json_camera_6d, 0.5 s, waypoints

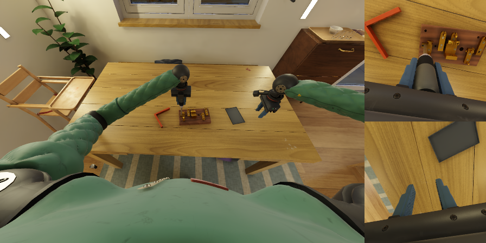R 454 -52 713, 0 54 84, 4 -84 54, 40. L -6 -120 770, 1 54 84, 100 4 -3, 31. Camera 764, 0 -54 -84
{"right": {"position": [0.454, -0.052, 0.713], "rotation": [-0.999, -0.034, 0.024, 0.042, -0.840, 0.541], "gripper": 0.040}, "left": {"position": [-0.006, -0.120, 0.770], "rotation": [0.046, -0.843, 0.537, 0.999, 0.036, -0.030], "gripper": 0.031}}

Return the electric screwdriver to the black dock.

{"right": {"position": [0.454, -0.051, 0.713], "rotation": [-0.999, -0.034, 0.025, 0.042, -0.840, 0.541], "gripper": 0.040}, "left": {"position": [-0.005, -0.128, 0.760], "rotation": [0.047, -0.843, 0.536, 0.999, 0.036, -0.031], "gripper": 0.020}}
